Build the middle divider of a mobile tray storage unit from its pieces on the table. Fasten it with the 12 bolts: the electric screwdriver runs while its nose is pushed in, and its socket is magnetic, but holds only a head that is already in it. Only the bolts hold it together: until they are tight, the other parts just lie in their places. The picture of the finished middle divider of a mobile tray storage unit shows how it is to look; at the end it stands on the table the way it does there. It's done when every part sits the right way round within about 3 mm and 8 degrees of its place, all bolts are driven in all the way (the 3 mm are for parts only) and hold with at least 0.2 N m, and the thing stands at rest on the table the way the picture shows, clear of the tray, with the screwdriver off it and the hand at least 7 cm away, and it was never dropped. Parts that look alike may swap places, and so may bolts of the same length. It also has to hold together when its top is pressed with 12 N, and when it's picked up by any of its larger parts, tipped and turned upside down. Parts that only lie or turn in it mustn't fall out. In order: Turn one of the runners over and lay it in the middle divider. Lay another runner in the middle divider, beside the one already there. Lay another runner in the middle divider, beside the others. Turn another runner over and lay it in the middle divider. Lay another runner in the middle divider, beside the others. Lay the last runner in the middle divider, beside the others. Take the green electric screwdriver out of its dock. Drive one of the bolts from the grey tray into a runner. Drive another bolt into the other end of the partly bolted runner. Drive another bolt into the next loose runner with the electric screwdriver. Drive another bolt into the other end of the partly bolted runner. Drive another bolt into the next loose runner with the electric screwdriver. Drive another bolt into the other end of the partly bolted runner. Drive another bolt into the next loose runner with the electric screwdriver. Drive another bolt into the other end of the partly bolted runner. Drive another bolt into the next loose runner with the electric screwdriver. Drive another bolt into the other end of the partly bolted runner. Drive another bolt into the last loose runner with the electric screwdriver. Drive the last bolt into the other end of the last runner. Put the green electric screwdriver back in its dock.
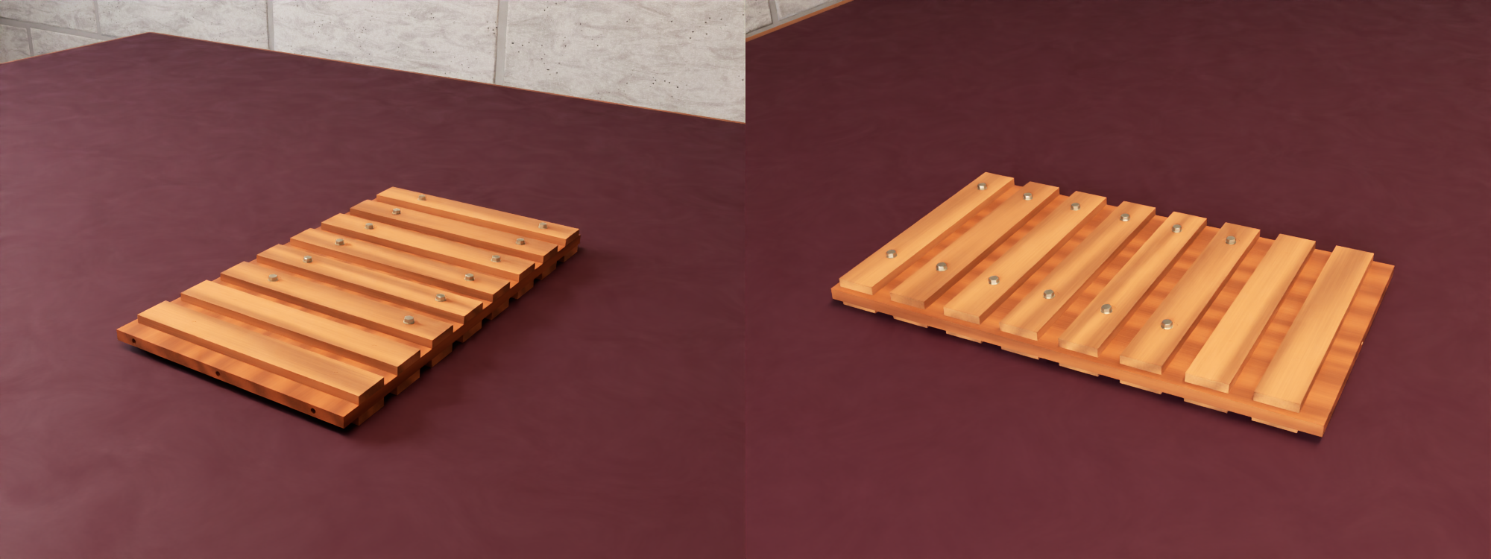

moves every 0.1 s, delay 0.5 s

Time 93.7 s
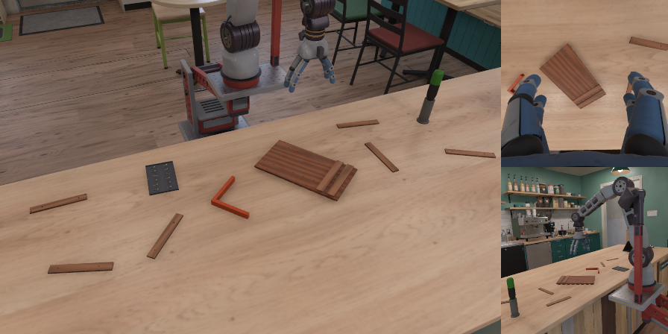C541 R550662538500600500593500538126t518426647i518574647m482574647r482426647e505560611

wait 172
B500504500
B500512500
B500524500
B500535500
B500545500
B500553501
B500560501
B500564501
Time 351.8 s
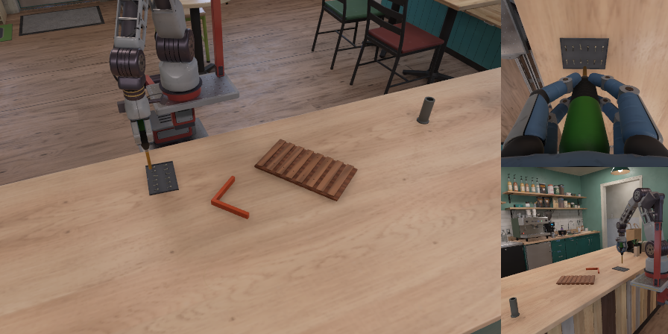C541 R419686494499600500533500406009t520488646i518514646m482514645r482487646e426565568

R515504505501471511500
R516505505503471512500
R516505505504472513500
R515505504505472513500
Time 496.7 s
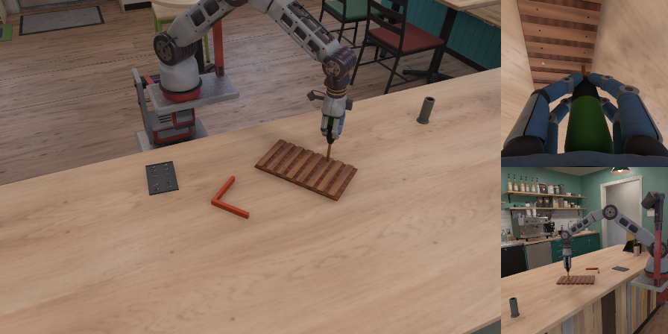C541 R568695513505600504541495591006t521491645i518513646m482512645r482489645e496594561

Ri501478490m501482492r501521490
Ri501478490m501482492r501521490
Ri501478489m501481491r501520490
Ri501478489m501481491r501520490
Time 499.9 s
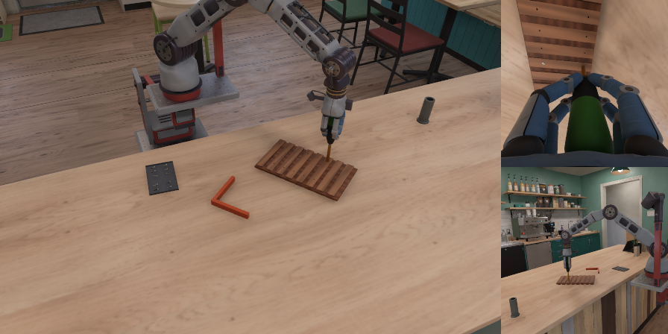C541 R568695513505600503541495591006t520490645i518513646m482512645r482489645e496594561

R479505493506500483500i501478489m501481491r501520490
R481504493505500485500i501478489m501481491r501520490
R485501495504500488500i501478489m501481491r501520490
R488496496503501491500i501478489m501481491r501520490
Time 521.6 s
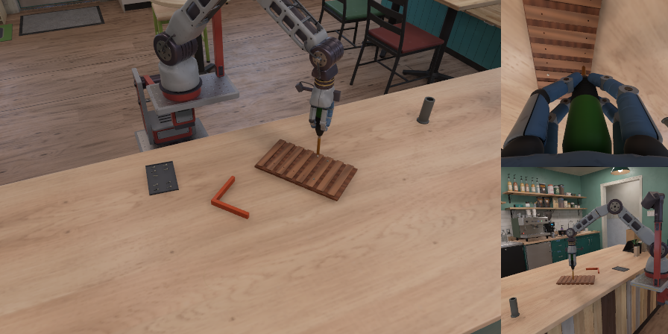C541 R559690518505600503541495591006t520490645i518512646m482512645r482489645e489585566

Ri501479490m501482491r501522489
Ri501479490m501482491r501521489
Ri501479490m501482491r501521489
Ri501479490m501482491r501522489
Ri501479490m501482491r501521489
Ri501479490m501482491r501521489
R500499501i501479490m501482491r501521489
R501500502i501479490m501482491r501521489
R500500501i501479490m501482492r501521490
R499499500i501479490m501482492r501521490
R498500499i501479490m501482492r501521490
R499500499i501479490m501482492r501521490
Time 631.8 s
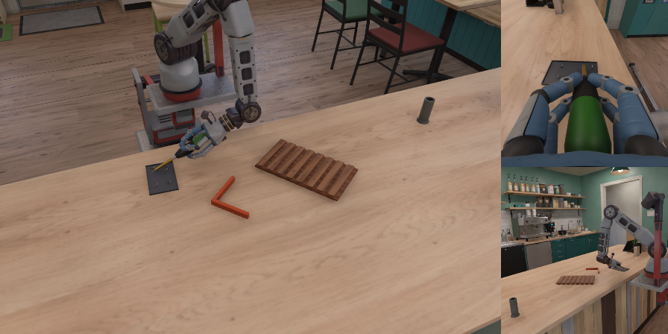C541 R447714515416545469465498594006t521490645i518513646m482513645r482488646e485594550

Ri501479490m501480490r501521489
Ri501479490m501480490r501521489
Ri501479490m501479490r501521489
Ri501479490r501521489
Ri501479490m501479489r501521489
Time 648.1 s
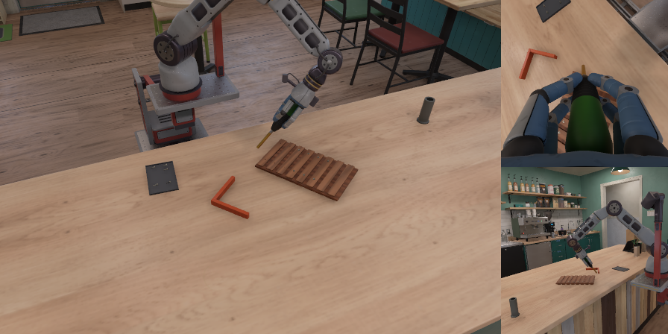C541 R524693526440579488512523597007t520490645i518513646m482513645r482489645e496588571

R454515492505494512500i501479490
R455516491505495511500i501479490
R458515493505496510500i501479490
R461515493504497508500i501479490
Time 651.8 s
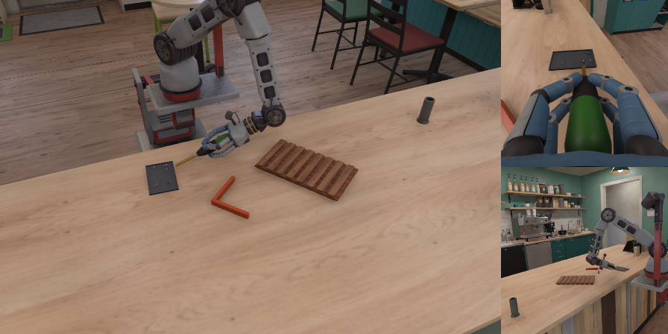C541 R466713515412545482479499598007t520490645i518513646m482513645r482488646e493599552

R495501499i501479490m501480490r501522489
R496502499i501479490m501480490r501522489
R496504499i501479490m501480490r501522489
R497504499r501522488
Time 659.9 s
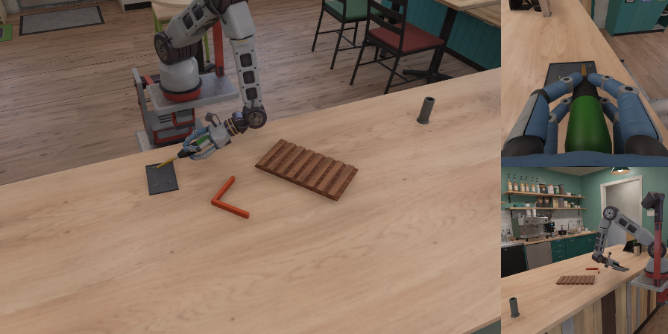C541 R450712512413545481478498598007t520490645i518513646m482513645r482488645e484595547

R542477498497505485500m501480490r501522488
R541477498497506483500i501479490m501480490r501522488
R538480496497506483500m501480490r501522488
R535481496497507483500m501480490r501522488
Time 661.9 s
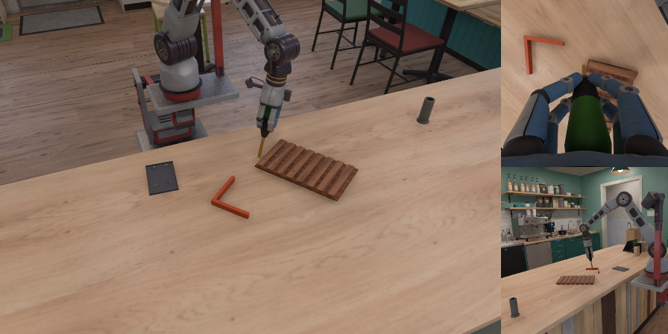C541 R516683507488599498532506595007t520490645i518513646m482513645r482488645e469573567

R505507499500501498500m501480490r501522488
Rm501480490r501522488
R500500500500500499500m501480490r501522488
R500499500m501480490r501522488
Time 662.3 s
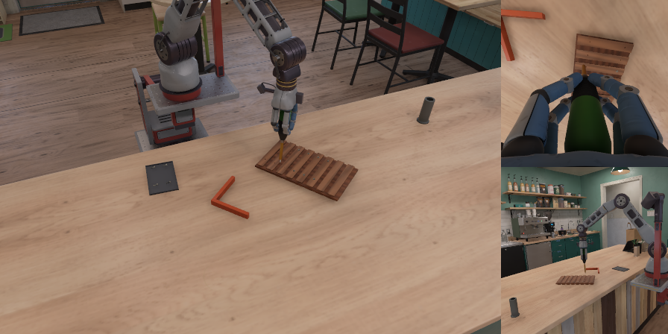C541 R528685506501600501539499592007t520490645i518513646m482513645r482488645e472576564

Rm501480490r501522488
Rm501480490r501522488
Rm501480490r501522488
Rm501480490r501522488
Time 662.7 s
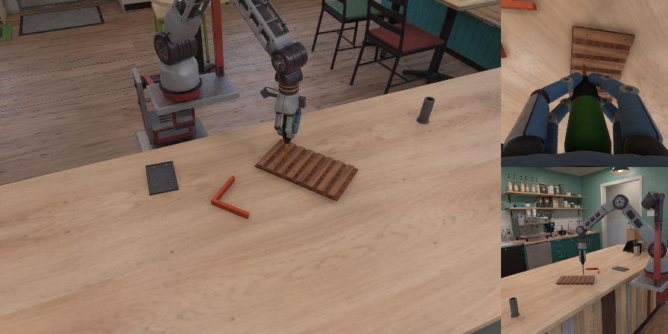C541 R531688505504600501541497591007t520490645i518513646m482513645r482488645e473577563

Rm501480490r501522488
Rm501480490r501522488
Rm501480490r501522488
R499499500m501480490r501522488
R497500501m501480490
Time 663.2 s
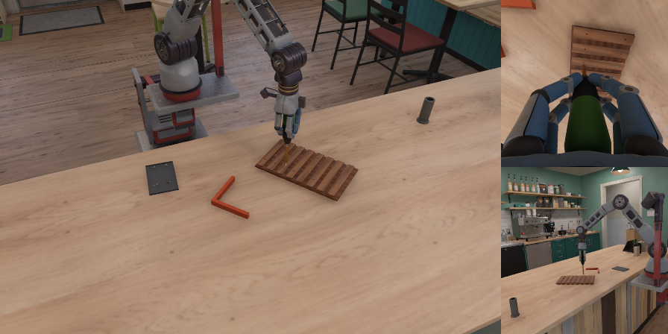C541 R531688505505600502541497591007t520490645i518513646m482513645r482488645e473577563

R496501502m501480490
R497501501m501480490
R499501500m501480490
R500501500m501480490
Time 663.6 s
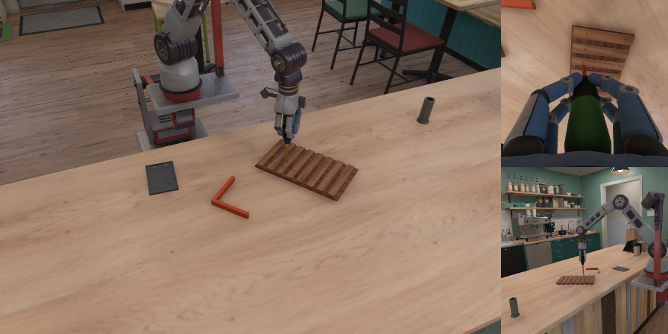C541 R531688505505600502541497591007t520490645i518513646m482513645r482488645e473577563

R500501500m501480490
R500501500m501480490
R500502500m501480490
R500502500m501480490
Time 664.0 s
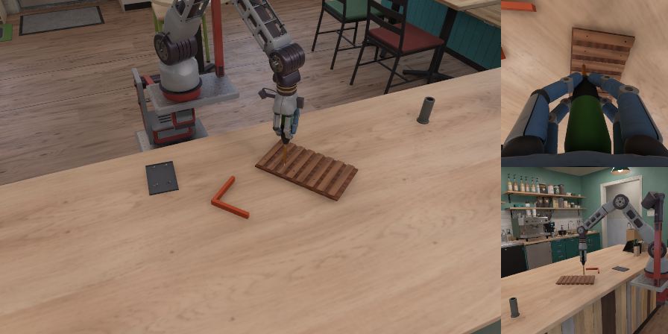C541 R530689506505600502541497591007t520490645i518513646m482513645r482488645e472577563

R500502500m501480490
R499502500m501480490
R500499500m501480490
Ri501478490m501480490r501522489
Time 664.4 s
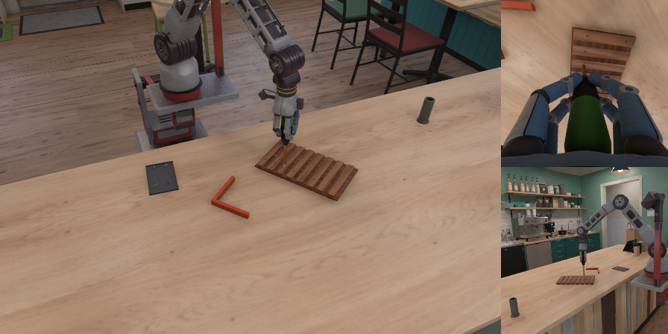C541 R530690506505600502541497591007t520490645i518513646m482513645r482488645e473577563

Rt498512494i501478490m501480490r501522489
Ri501478490m501480490r501522489
Rm501480490
Rm501480490
Ri501478489m501480490
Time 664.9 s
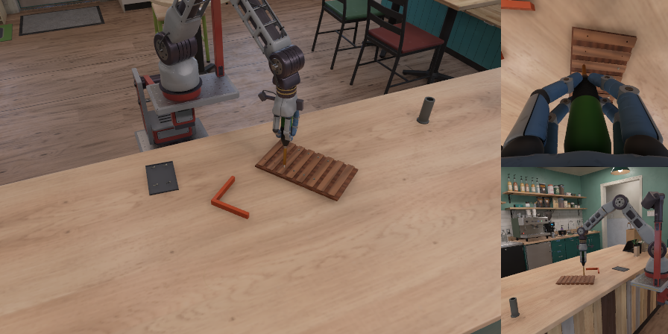C541 R530690506505600502541497591007t520490645i518513646m482513645r482488645e473577563

R499499501i501478489m501480490
R499499502i501478489m501480490
R499499501i501478489m501480490
R499500500i501478489m501480490
R499500499i501478489m501480490
R500500498i501478489m501480490
R501500498i501478489m501480490
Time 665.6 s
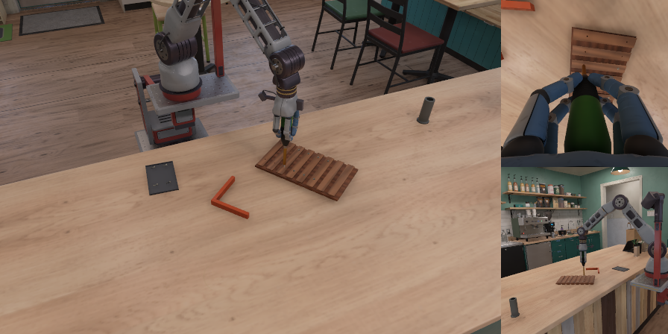C541 R529691506505600502541497591007t521490645i518513646m482513645r482488645e473577563

R501500499i501478489m501480490r501522488
R501500500i501478489m501480490r501522488
R502500501i501478489m501480490r501522488
R501500502i501478489m501480490r501522488
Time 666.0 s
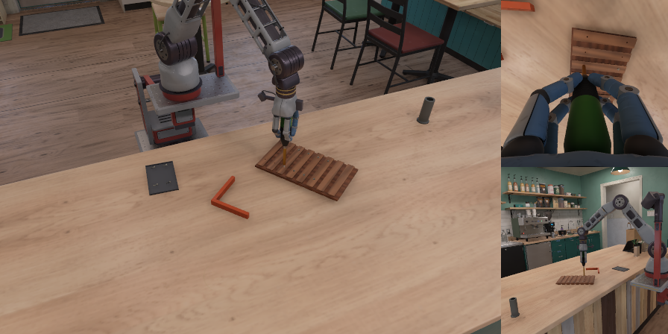C541 R529691506505600502541497591007t521490645i518513646m482513645r482488645e473577563

R500500502i501478489m501480490r501522488
R499500502i501478489m501480490
R499500501i501478489m501480490
R499500500i501478489m501480490
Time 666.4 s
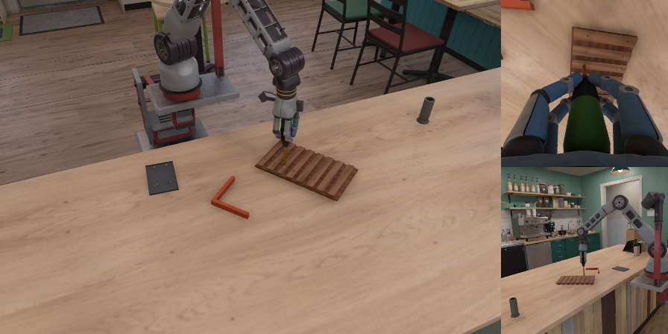C541 R530691505505600502541496591007t521490645i518513646m482513645r482488645e473578562

R500500499i501478489m501480490
R500500499i501478489m501480490
R500499499i501478489m501480490
Ri501478489m501480490
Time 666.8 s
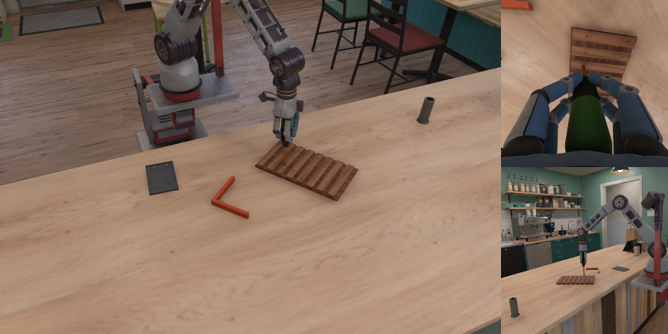C541 R530692506505600502541497591007t521490645i518513646m482513645r482488645e473578563

Ri501478489m501480490
Ri501478489m501480490
Ri501478489m501480490
R500500500i501478489m501480490
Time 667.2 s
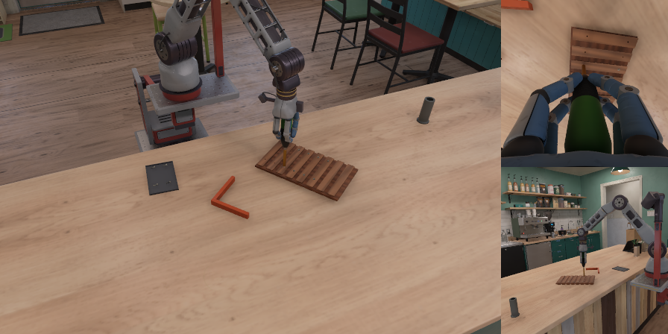C541 R530692506505600502541497591007t521490645i518513646m482513645r482488645e473578562

R500502500i501478489m501480490
R500504500i501478489m501480490
R500505500i501478490m501480491r501522489
Ri501478490m501480491r501522489
Ri501478490m501480491r501522489
Ri501478490m501480491r501522489
R500504500i501478490m501480491r501522489
Ri501478490m501480491r501522489
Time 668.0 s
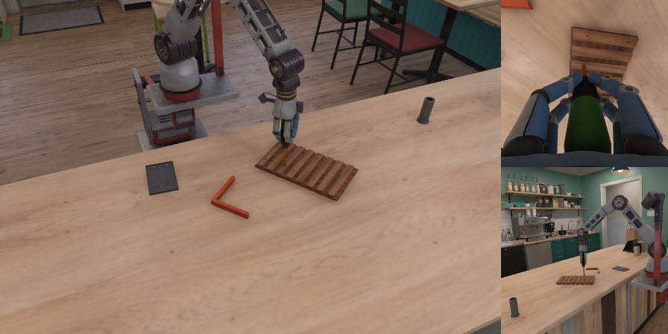C541 R530693506505600502541497591007t521490645i518513646m482513645r482488645e474578562

Ri501478490m501480491r501522489
R499504501i501478490m501480491r501522489
Ri501478490m501480491r501522489
Ri501478490m501480491r501522489
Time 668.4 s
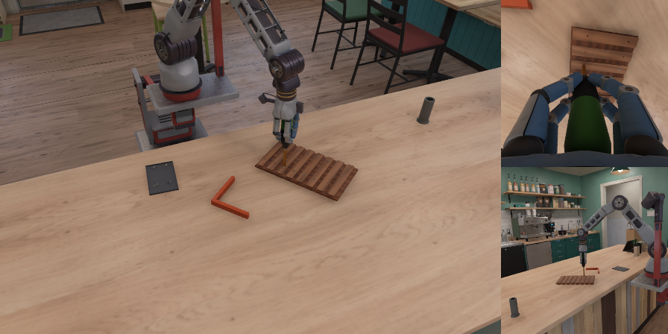C541 R530693506505600502541497591007t521490645i518513646m482513645r482488645e474578562

Ri501478490m501480491r501522489
Ri501478490m501480491r501522489
R500504500i501478490m501480491r501522489
Ri501478489m501480490r501522489
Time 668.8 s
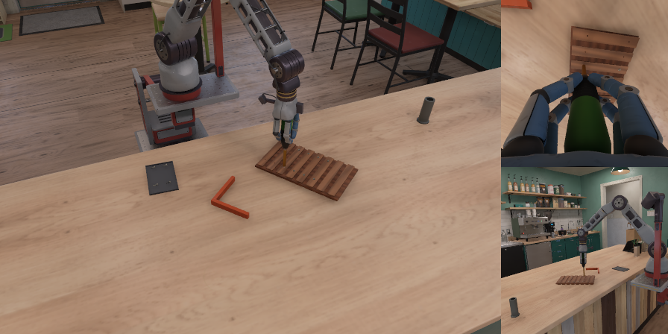C541 R530694506505600502541497591007t521490645i518513646m482513645r482488645e474578562

Ri501478490m501480491r501522489
Ri501478490m501480491r501522489
R499504501i501478490m501480491r501522489
Ri501478490m501480491r501522489
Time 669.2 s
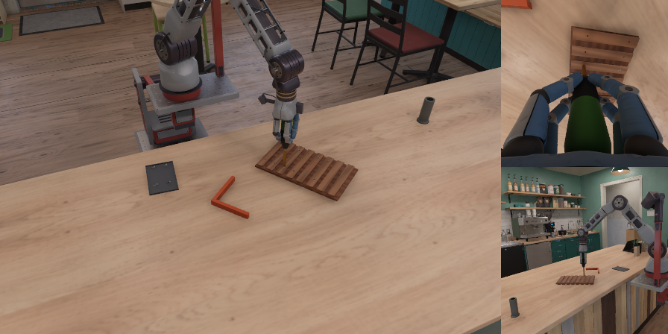C541 R530694506505600502541497591007t521490645i518513646m482513645r482488645e474578562

R500504500i501478489m501480490r501522489
R500504500i501478489m501480490r501522489
Ri501478490m501480491r501522489
Ri501478490m501480491r501522489
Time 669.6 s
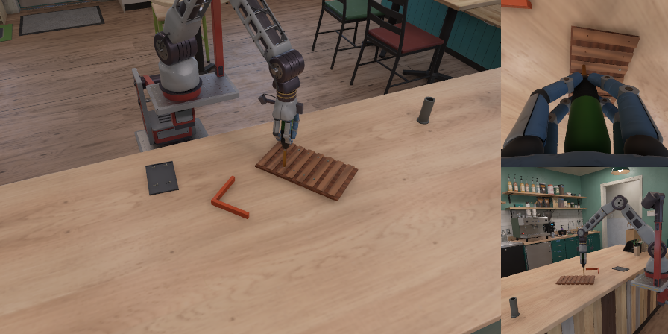C541 R530694506505600502541497591006t521490645i518513646m482513645r482488645e474578562

Ri501478490m501480491r501522489
Ri501478490m501480491r501522489
R499504501i501478490m501480491r501522489
Ri501478490m501480490r501522489
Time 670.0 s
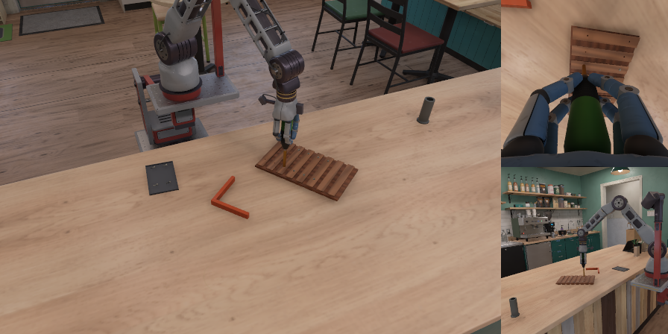C541 R530694506505600502541497591006t521490645i518513646m482513645r482488645e474578562

R500504500i501478490m501480490r501522489
R500504500i501478489m501480490r501522489
Ri501478490m501480491r501522489
Ri501478490m501480491r501522489
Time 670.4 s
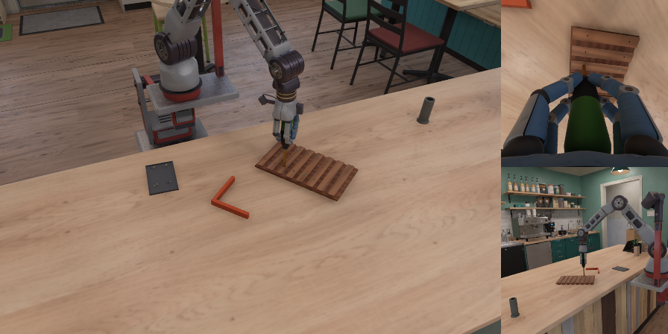C541 R530694506505600502541497591006t521490645i518513646m482513645r482488645e474578562

Ri501478490m501480491r501522489
Ri501478490m501480490r501522489
R499504501i501478490m501480490r501522489
Ri501478490m501480490r501522489
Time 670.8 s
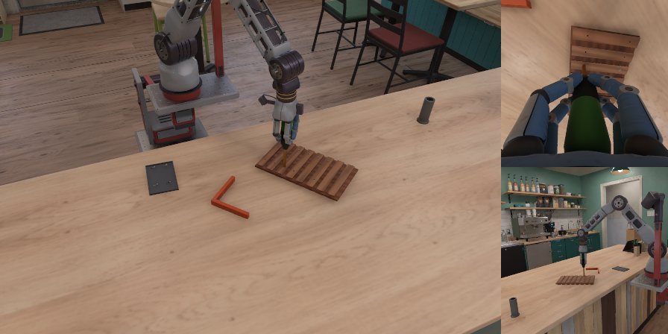C541 R530694506505600502541497591006t521490645i518513646m482513645r482488645e474579561

R500504500i501478489m501480490r501522489
R500504500i501478489m501480490r501522489
Ri501478490m501480491r501522489
Ri501478490m501480491r501522489
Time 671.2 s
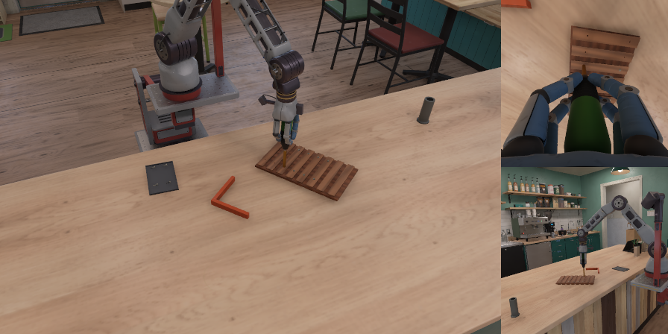C541 R530694506505600502541497591006t521490645i518513646m482513645r482488645e474579561

Ri501478490m501480490r501522489
Ri501479490m501480490r501522489
Ri501479490m501480490r501522489
Ri501478490m501480490r501522489
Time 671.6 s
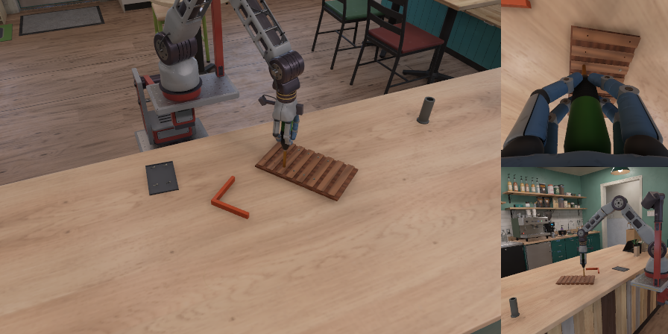C541 R530695506505600502541497591006t521490645i518513646m482513645r482488645e474579561

Ri501478490m501480490r501522489
Ri501478490m501480490r501522489
Ri501478490m501480490r501522489
Ri501478490m501480490r501522489
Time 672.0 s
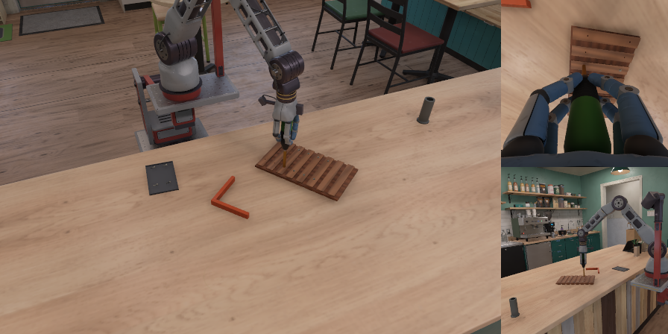C541 R530695506505600502540497591007t521490645i518513646m482513645r482488645e474579561

Ri501478490m501480490r501522489
Ri501478490m501480490r501522489
Ri501478490m501480490r501522489
Ri501478490m501480490r501522489
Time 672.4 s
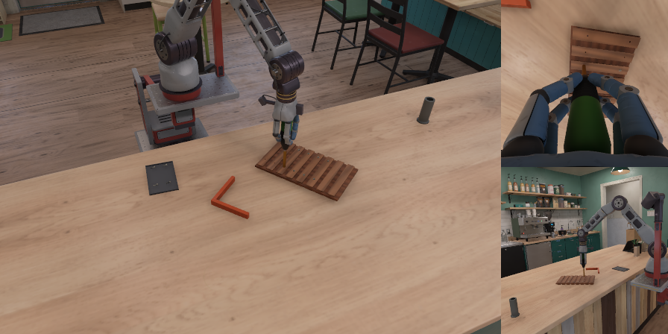C541 R530695506505600502541497591007t521490645i518513646m482513645r482488645e474579561

Ri501478490m501480490r501522489
Ri501478490m501480490r501522489
R499502500i501478490m501480490r501522489
R499498500i501478490m501480490r501522489
R505497502499500505500i501478490m501480490r501522489
R513500503498500511500i501478489m501480490r501522489
R520502504497500516500i501478489m501480490r501522489
R522503504497500518500i501478489m501480490r501522489
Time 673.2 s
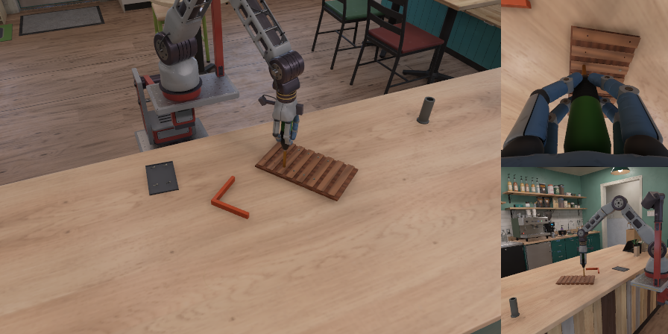C541 R530695506505600502541497591007t521490645i518513646m482513645r482488645e474579561

R523503505496500518500i501478489m501480490r501522489
R521504505496500517500i501478489m501480490r501522489
R518503504497500515500i501478489m501480490r501522489
R514500502498501512500i501478489m501480490r501522489
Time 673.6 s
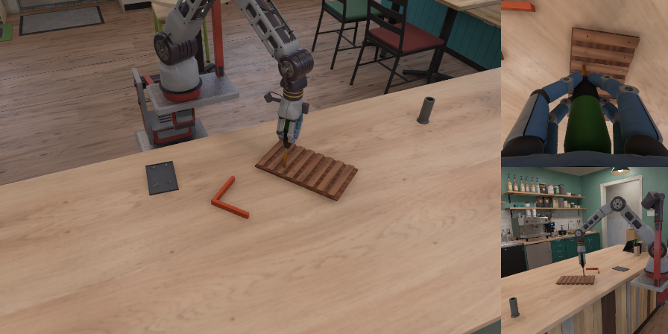C541 R533694506495600500541502591007t521490645i518513646m482513645r482488645e477580562

R507495502499500508500i501478489m501480490r501522489
R499490502500499504500t497512495i501478489m501480490r501522489
R489488502500498503500i501478489m501480490r501522489
R479490501500497504500i501478489m501480490r501522489
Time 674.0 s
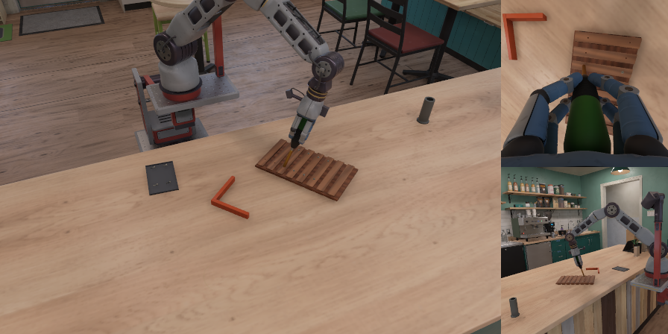C541 R541695508470595495538517591007t521490645i518513646m482513645r482488645e492590562

R469492503501496506500t497512494i501478489m501480490r501522489
R462495504502494507500i501478489m501480490r501522489
R456499505502492510500i501478489m501480490r501522489
R452503507503491512500i501478489m501480490r501522489
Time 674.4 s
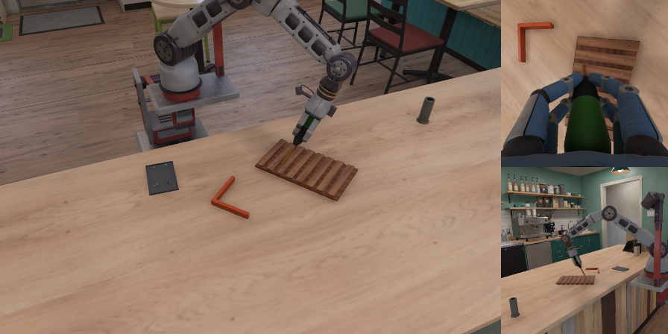C541 R542693509460592493535522591007t520490645i518513646m482513645r482488645e498596562

R450506507504491514500i501478489m501480490r501522489
R450508506505490515500i501478489m501480490r501522489
R451511506505490516500i501478489m501480490r501522489
R451513506505491516500i501478489m501480490r501522489
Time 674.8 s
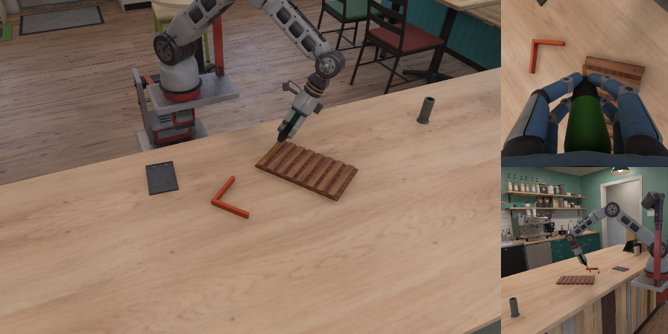C541 R528690510453588491526523594007t520490645i518513646m482513645r482488645e493590563

R451515506506491515500i501478489m501480490r501522489
R451516506507492515500i501478489m501480490r501522489
R451517506506493515500i501478489m501480490r501522489
R451517505506493514500i501478489m501480490r501522489
